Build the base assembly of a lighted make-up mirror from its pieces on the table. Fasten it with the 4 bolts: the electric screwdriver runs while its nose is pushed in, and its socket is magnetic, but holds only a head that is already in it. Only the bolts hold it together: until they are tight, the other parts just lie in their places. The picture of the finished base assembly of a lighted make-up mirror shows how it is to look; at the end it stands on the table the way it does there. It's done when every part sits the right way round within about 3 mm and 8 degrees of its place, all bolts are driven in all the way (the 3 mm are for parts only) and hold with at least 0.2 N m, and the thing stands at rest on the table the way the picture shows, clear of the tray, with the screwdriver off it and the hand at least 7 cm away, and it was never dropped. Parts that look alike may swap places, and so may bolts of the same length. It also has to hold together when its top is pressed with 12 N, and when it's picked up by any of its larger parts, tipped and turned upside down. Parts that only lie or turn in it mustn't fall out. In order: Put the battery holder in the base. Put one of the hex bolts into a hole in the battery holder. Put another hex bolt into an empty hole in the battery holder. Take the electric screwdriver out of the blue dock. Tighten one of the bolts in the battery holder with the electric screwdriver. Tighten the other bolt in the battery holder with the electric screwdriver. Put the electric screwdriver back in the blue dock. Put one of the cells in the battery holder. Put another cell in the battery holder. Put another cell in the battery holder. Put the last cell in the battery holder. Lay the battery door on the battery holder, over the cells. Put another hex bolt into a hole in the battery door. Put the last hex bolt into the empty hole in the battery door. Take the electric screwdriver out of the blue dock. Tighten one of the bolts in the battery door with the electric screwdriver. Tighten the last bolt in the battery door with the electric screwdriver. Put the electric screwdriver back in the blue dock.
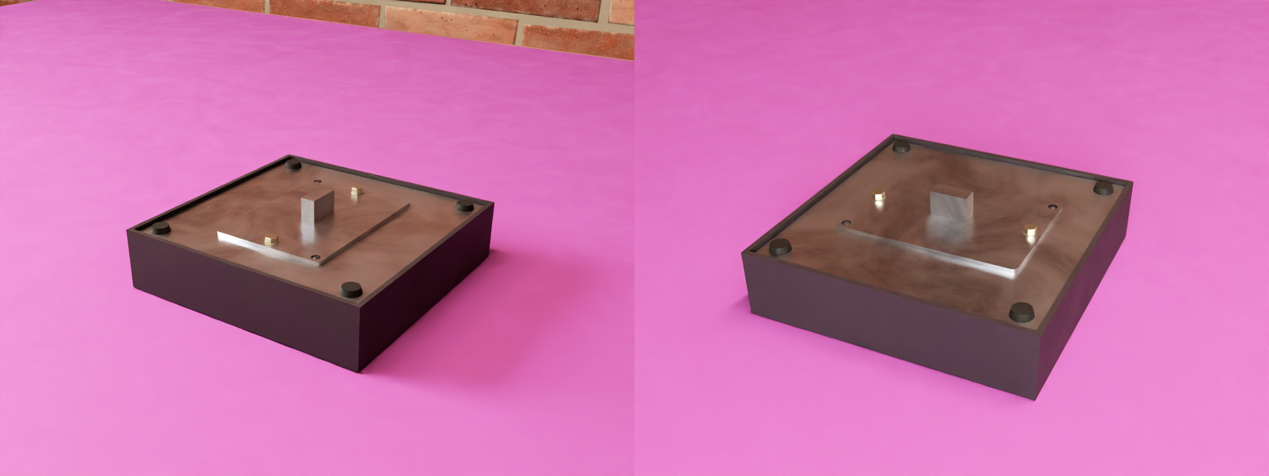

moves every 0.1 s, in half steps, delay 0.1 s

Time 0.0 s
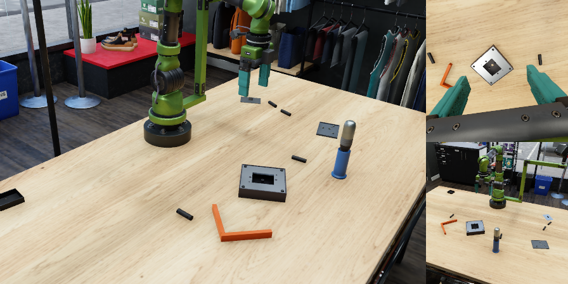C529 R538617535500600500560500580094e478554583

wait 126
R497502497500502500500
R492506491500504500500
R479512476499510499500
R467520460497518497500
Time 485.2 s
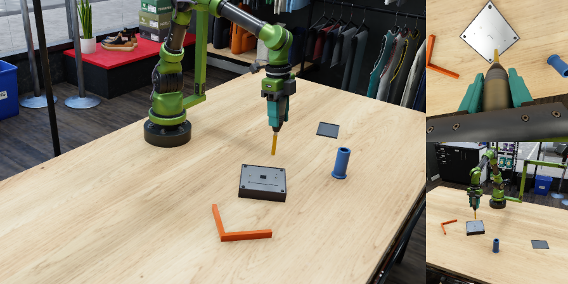C529 R551635513511599491565500576038e485559566

R445550498501510501500
R465542501
R483532500500502500500
R494520500
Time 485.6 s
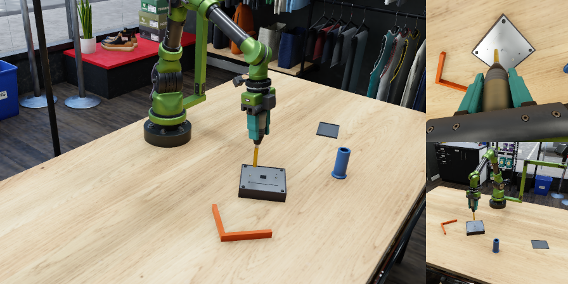C529 R543644513511599490568500573038e483558567

R497510500
R500502500
R500500500
hold
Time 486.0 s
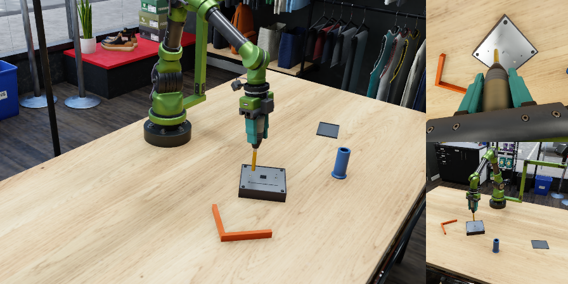C529 R542646513511599490568500573038e483558567

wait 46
R497502503
R494504506
R491508506
R491512506
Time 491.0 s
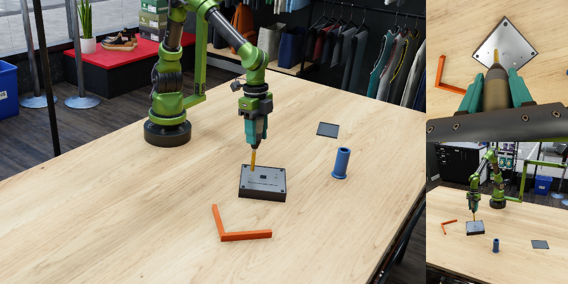C529 R541647514511599490568500573038e483558567

R493512504
R496508504
R499506501
R501504499
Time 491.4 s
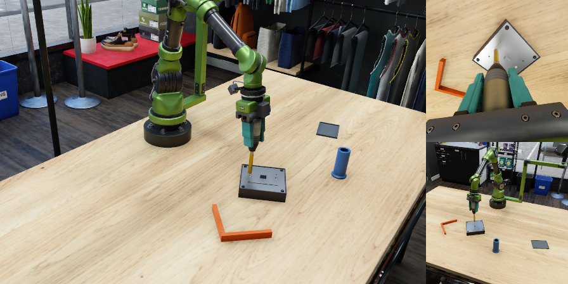C529 R540649515511599490568500573038e483558567

R501504499
R501502499
R500502500
R501502499
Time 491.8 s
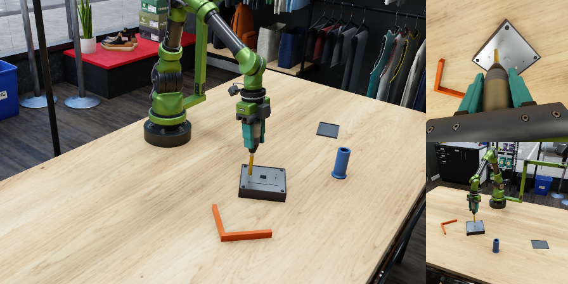C529 R541650514511599490568500573038e483558566

R500502500
R500504500
hold
R500502500
R500500500
R500498500
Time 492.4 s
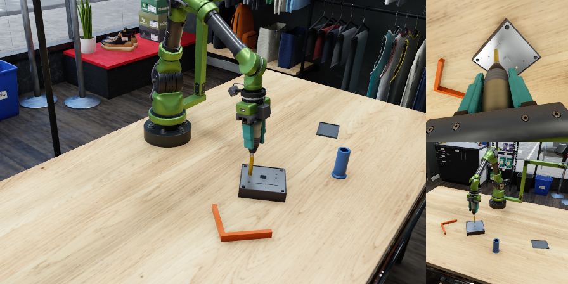C529 R541650514511599490568500573038e483558566

hold
R500496500
hold
hold
hold
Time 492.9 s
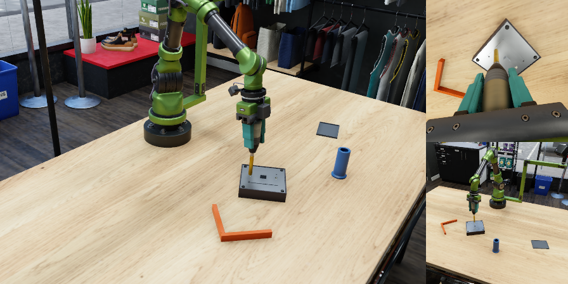C529 R541650514511599490568500573038e483558566

R501500499
R501502499
R500504500
hold
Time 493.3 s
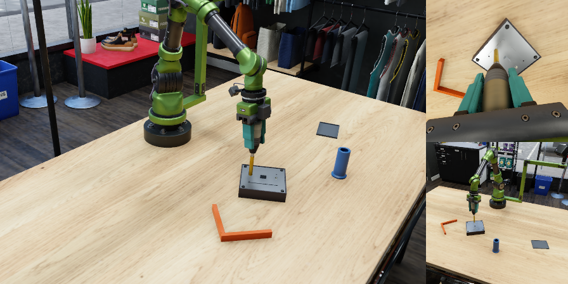C529 R541650514511599490568500573038e483558566

R499506501
R500508500
R500508500
R500508500
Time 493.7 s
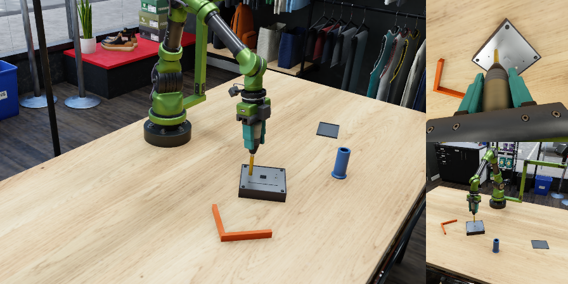C529 R541651514510599490568500573038e484558566

R500510500
R499510501
R499510501
hold
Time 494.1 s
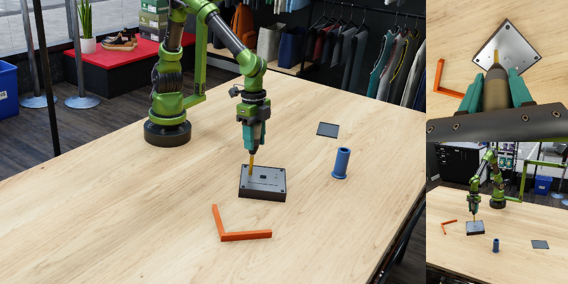C529 R541651514511599490568500573038e484558566

hold
R499508501
hold
hold
